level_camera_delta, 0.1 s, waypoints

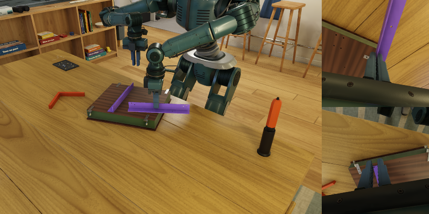R -120 508 1236, 0 100 0, 96 0 -27, 11. L -17 543 901, 0 100 0, -9 0 -100, 2. Base. Camera 661, 0 52 85, 100 0 0

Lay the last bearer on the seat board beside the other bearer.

R500500500500501499500 L478495533500461501498 B500500500
